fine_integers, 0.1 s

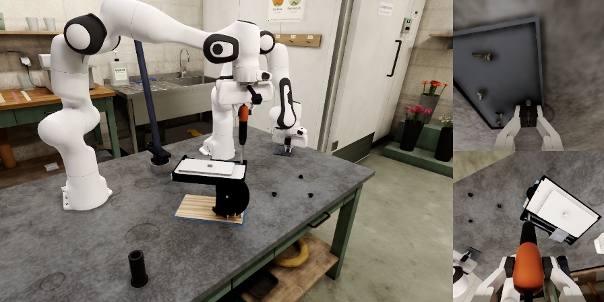R 483 97 393, 0 1 -100, -34 -94 -1, 34. L 280 681 20, 2 -6 -100, 93 38 0, 2. Camera 1133 -550 649, -69 60 -41, 65 76 2
48254,9669,39346,-30891,5404,-31,3407,27951,68113,1974,17223,25640,-556,180

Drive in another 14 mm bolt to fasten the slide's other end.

48322,9884,40993,-30913,5418,-43,2417,28013,67864,3321,17048,25876,-735,15
